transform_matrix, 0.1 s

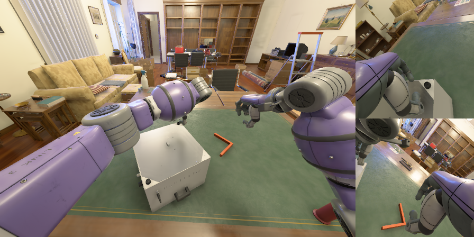R 546 -214 312, 20 0 -98, 96 18 20, 15, tips 17 26 107, 17 68 108, 7 43 74, -10 40 66. L 639 34 217, 0 0 -100, -50 -87 0, 15, tips 17 -26 106, 17 -68 108, 6 -44 74, -10 -40 66. Base. Head 3 35. Camera 175 7 571, 82 4 -58, 5 -100 0
right matrix: -0.175 0.964 0.200 0.546 0.984 0.178 0.002 -0.214 -0.034 0.197 -0.980 0.312; gripper: 0.015; thumb: 0.017 0.026 0.107; index: 0.017 0.068 0.108; middle: 0.007 0.043 0.074; ring: -0.010 0.040 0.066
left matrix: 0.868 -0.497 0.001 0.639 -0.497 -0.868 0.000 0.034 0.001 0.000 -1.000 0.217; gripper: 0.015; thumb: 0.017 -0.026 0.106; index: 0.017 -0.068 0.108; middle: 0.006 -0.044 0.074; ring: -0.010 -0.040 0.066
base: 0.000 0.000 0.000
head: 0.049 0.613

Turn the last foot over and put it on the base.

right matrix: -0.175 0.964 0.201 0.545 0.984 0.177 0.004 -0.216 -0.032 0.199 -0.980 0.312; thumb: 0.017 0.025 0.107
left matrix: 0.868 -0.497 0.002 0.638 -0.497 -0.868 0.002 0.032 0.001 -0.003 -1.000 0.218; index: 0.017 -0.067 0.108
base: -0.009 -0.016 0.000
